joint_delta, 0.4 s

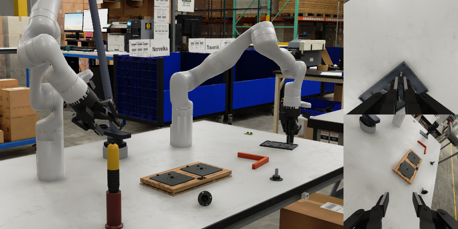R joints -23 22 14 112 -39 80 6, 379 -329 993, -1 69 -72, 77 46 43, 50. L joints -9 61 67 100 -62 65 31, 397 676 798, 0 0 -100, 91 -42 0, 8. Camera 1469 -1156 1275, -69 70 -18, 71 71 1

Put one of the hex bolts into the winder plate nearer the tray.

L490503480497499484572501
